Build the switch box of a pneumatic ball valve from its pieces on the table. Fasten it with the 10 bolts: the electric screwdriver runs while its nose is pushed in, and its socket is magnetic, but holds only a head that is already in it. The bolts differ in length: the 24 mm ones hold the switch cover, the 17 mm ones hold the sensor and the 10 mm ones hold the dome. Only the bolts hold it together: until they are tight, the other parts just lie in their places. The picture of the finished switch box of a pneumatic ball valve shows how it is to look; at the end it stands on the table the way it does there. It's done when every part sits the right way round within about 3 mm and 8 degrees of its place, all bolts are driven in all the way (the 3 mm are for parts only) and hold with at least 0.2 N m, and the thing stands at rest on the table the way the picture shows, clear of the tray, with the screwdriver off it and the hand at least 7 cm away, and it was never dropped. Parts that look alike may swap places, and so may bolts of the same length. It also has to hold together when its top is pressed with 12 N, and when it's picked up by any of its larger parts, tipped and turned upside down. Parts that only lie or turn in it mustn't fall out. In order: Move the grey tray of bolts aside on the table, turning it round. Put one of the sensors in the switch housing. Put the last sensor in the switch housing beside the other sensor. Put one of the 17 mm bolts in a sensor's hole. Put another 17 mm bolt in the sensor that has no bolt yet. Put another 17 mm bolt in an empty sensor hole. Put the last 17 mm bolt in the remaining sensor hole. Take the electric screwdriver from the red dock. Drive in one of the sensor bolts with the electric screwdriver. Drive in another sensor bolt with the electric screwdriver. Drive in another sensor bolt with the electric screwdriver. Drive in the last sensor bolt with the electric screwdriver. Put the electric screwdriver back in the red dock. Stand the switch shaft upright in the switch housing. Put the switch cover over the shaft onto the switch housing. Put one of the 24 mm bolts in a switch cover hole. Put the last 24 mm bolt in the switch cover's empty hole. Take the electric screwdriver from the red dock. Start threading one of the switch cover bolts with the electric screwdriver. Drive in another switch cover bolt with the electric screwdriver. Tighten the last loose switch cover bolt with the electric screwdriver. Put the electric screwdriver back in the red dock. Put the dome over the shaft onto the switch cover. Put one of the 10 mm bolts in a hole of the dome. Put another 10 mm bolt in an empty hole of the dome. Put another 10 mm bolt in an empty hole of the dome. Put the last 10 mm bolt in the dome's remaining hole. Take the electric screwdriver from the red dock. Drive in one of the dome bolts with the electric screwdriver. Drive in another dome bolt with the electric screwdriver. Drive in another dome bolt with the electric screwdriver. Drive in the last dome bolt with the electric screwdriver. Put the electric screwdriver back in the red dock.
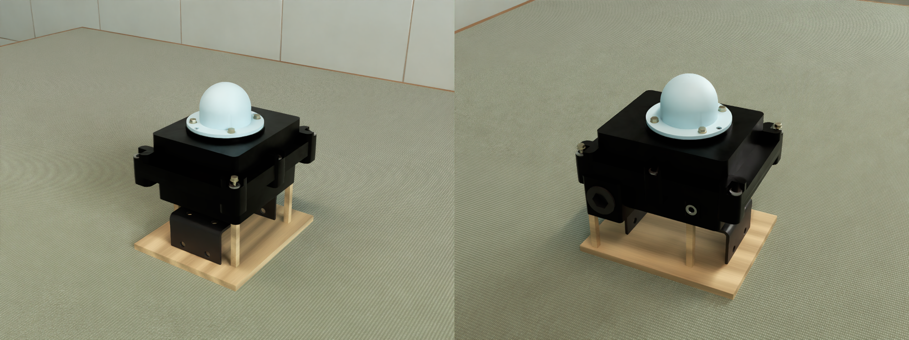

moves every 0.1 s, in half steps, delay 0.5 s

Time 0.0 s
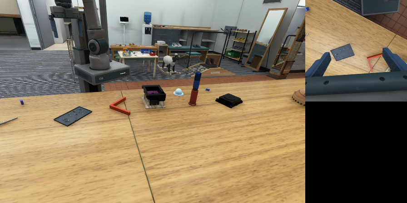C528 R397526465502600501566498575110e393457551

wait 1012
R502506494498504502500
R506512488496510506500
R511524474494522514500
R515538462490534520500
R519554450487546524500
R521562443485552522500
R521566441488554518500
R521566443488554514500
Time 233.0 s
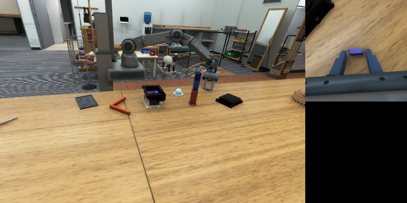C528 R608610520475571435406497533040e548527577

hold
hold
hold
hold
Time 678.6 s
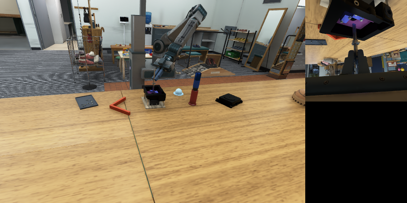C528 R508578463451561438579501438007e576490556

hold
hold
hold
hold
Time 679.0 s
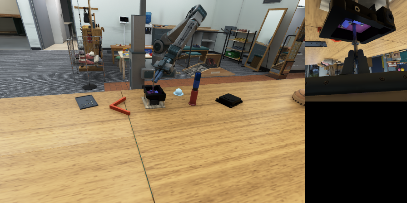C528 R508580463451561438579501438007e576490556

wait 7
R500502500
R500504500
R500504500
R500504502
R500504502
R500504500
R500504500
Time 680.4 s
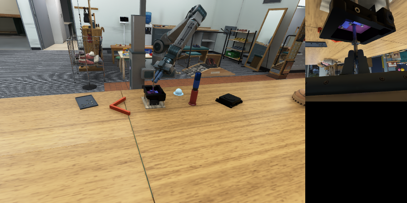C528 R508580463451561438579501438007e576491555

R500506500
R500506502
R502506500
R502506500
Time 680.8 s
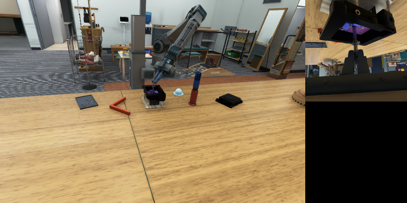C528 R508581463451561438579501438007e575491555

R500508500500502500500
R500510500
R500510500
R500510500
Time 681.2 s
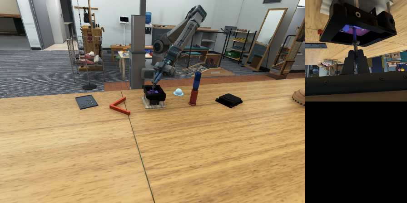C528 R508583463451561438579501438007e575491554

R500510502
R500512502
R498512500
R498512500
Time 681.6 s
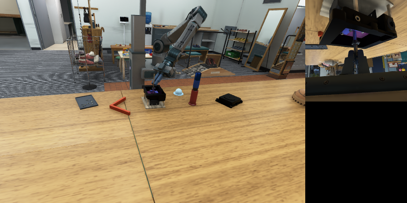C528 R508585463450561438578501438007e576493553

R500510500
R500510500
R500512500
R500510500
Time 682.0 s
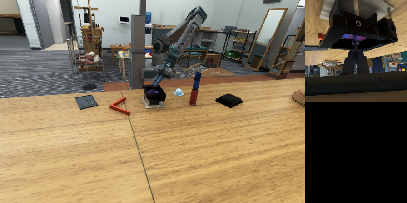C528 R508587463450561438578501438007e576494552

R500510502
R500510502
R500512502
R500508502
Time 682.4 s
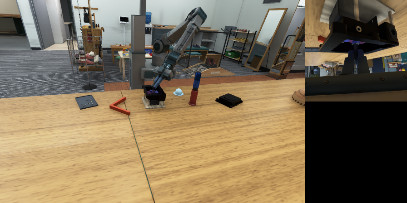C528 R508589463450561438578501438007e575494551

hold
R500506502502500498500
hold
hold
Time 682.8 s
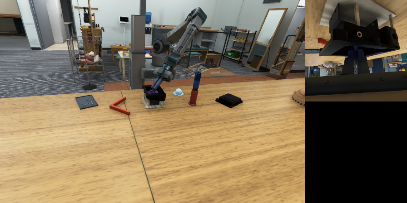C528 R508591463450561438578500438007e575495549

hold
hold
hold
hold
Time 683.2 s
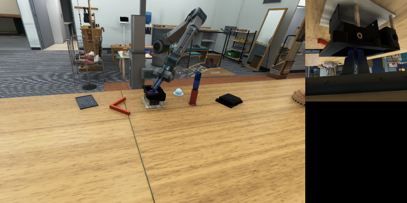C528 R508591463451561438578500438007e574495549

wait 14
R500506502502500500515
R500506502502500500509
hold
hold
hold
hold
hold
hold
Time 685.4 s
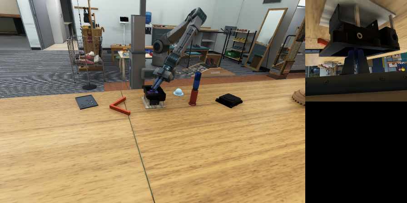C528 R508591463450560438578500438007e575495549

hold
hold
hold
hold
hold
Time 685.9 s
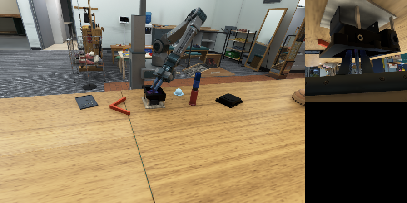C528 R508592463451561438578501438016e574495549

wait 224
R502496502
R504492504
R510488510
R514482514
R516470518
R516460518502498500500
R522452519508492500500
R529452523514484502500
R545456527522474507500
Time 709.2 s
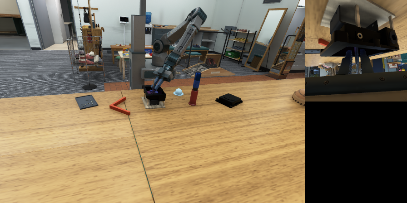C528 R510590465451561438578501438016e576494552

R559466533530466509500
R569476536536458509500
R573482540538454509500
R577490540538452511500e483466548
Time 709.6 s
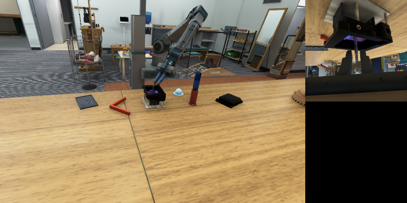C528 R513582469453563439581503441016e578488562

R581494538538450511500
R581498534536450511500
R579498532536450509506
R581500528534448509500
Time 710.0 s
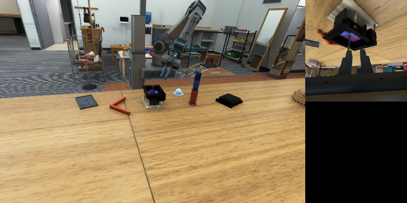C528 R525575476464574442592518466016e574479574

R581502524532448509512
R580506520532448507500
R584508518530446507516
R586510512528444507500e496506480
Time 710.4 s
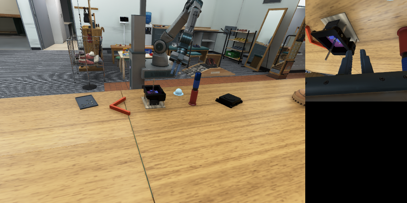C528 R541574484477585453595529505020e570473580

R588512508526444507516
R590514504526444505500
R590516500524442505516
R592516496522442505500
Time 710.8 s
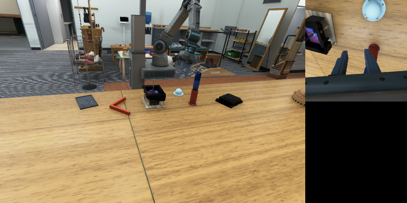C528 R557575489486593467584529546048e566471579

R594518492520442502514
R590524488518442500500
R586528486516442500509
R588528482514442500500
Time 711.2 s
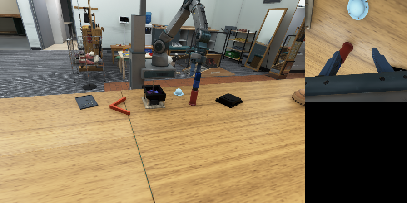C528 R577577490493598482553519583082e567474573

R591528480512442500503
R591530476510444498500
R591534476508446498500
R587540478506448496500
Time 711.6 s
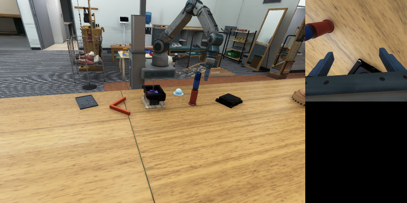C528 R593581488496600492519509598106e572482564

R581546480504450496500
R570548482502456496500
R558544483502464498500
R540532487502474498500
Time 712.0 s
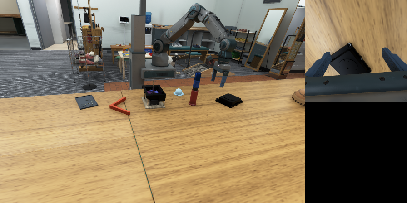C528 R611587484497600499479500598108e577493554

R524520491500484498500
hold
hold
hold
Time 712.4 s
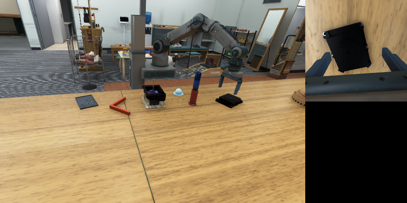C528 R626596480499600502448498585108e582507546

hold
hold
hold
hold
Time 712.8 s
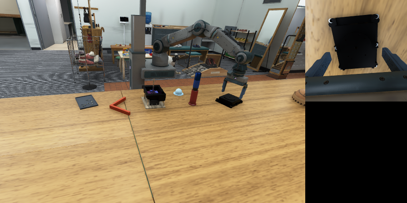C528 R631600478499600502439498580108e583511544

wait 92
R500504500
R498510500
R498518498
R496524498
R498526500
R498526500
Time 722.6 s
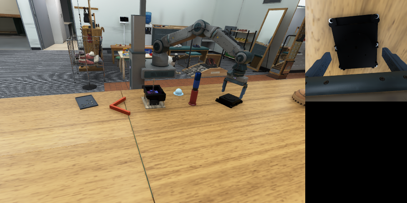C528 R631600478499600502440498580108e583511544

R500520500
R498512500
hold
hold
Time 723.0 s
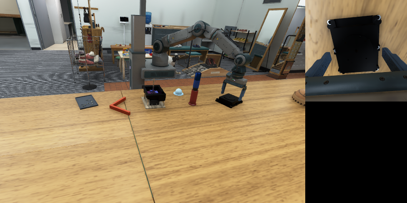C528 R630605478499600502440498580108e584513543

hold
hold
hold
hold
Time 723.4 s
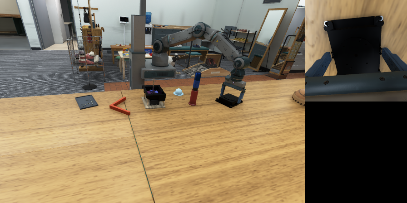C528 R630607478499600502440498580108e584515543

hold
R500500500500500500460
R500500500500500500460
R500500500500500500460
R500500500500500500490
R500500500500500500490
R500500500500500500490
hold
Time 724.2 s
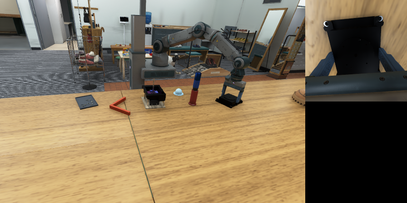C528 R630607478499600502440498580090e584514543

hold
hold
hold
hold
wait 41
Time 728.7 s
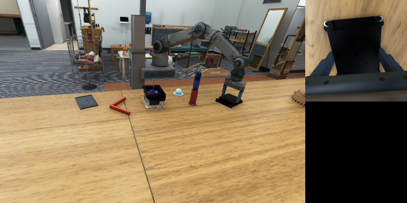C528 R630607478499600502440498580090e584515543

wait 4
R500498500
R500494500
R500484500
R498466500500502500500
R492448500500504500500e496474512
R484430500500508500500
R478416499502512498500
R472404499502518498500
R466400497502522500500
R464402499500524500500
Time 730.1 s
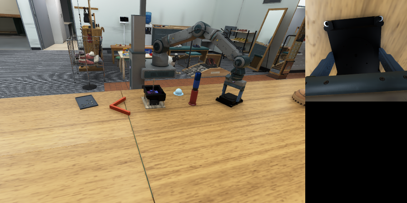C528 R630603478499600502440498580090e583512544

R456406499500526500500
R446410499502530500500
R440416499502534500500
R434424496502538500500
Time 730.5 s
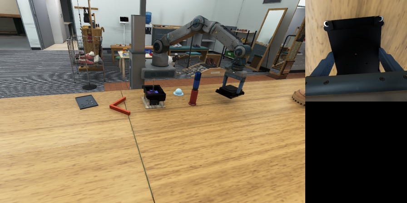C528 R625586477501600503449498586090e579501547

R432430496502540500500
R428434494502542500500
R426438496502544500500
R424442496502546500500
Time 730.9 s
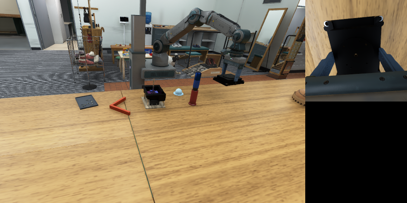C528 R614566477501600504470497595090e572491551

R420450498502548500500
R416458496500550500500
R412468496500550500500
R410476496502552502500e478480513
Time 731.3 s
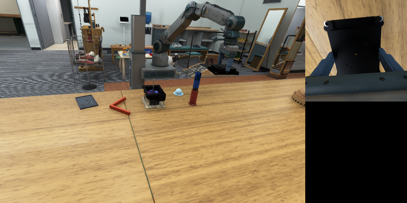C528 R602554476503600504495496600090e565483554

R408486494502552502500
R406496494500554502500
R404504496500554502500
R408512496500552502500
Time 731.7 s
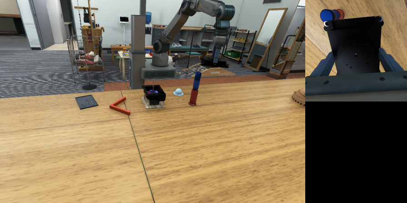C528 R586545476504600504529495595090e558477558

R416522494500550502500
R420534494500548502500
R424546496500544502500
R430558498500540502500
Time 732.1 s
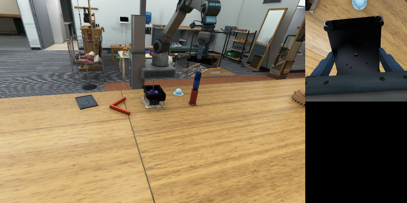C528 R565543475504600502567495575090e553474559

R438564498498536502500
R450564497498528502500
R462554497500522502500
R474538499500514502500
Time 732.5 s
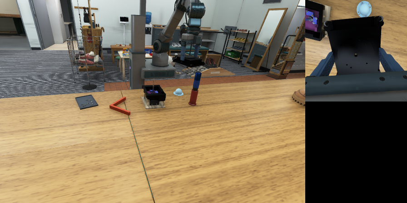C528 R549550473504600501588496548090e551474558

R486520500500508502500
R496506502
hold
hold
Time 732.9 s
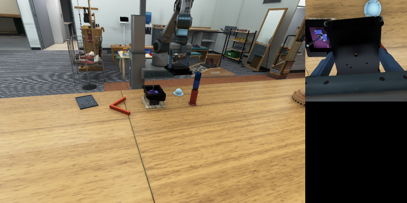C528 R539562473503600499595497530090e551477554

hold
hold
hold
hold
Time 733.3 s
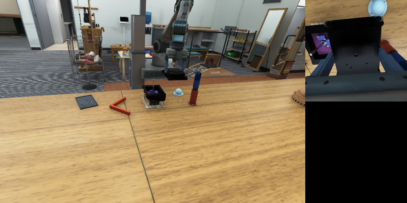C528 R536567472502600499597498525090e551477553

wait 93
R496496498
R488498496
R474498489
R458500483
R445498477
R435498476
R431496476
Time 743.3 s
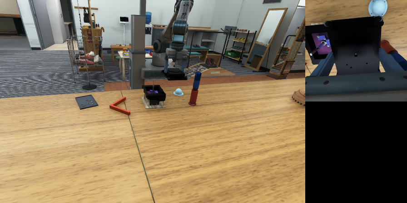C528 R535567472502600500597498525090e551478552

R429496474
R435500476e477524467
R442506483
R458514489
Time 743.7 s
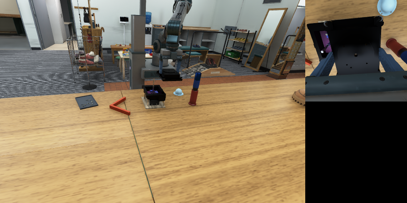C528 R525567468502600500597498525090e546480547

R470518493500500500500
R484524498
R494524500
R498518502
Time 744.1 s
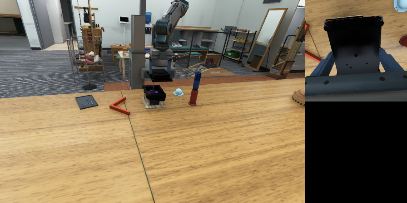C528 R512567463502600500597498525090e541484541

R500512502
R500506500
hold
hold
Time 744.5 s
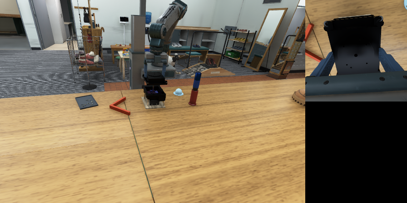C528 R508572462502600500597498525090e539486538

hold
hold
hold
hold
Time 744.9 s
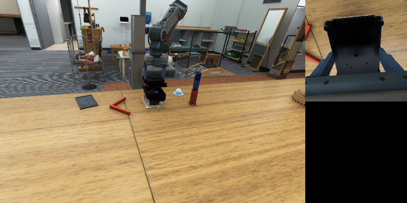C528 R508574462502600500597498525090e540487537

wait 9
R500498500
hold
R500500500
R500502502
R500506502
R502506502
R502506500
R500506500
R498508500
R498508502
R500506502
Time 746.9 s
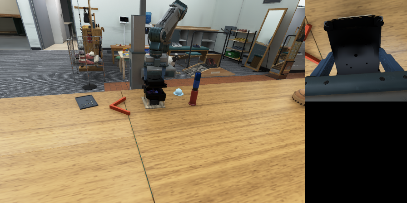C528 R508576462502600500597498525090e540487537

R500506502
R500506500
R500508500
R500506500
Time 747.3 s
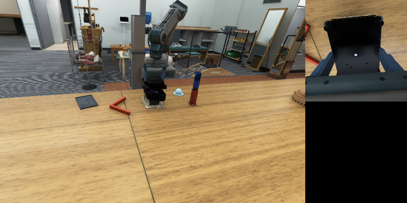C528 R508578462502600500597498525090e540488536

R500508502
R500508500
R500510500
R500508500
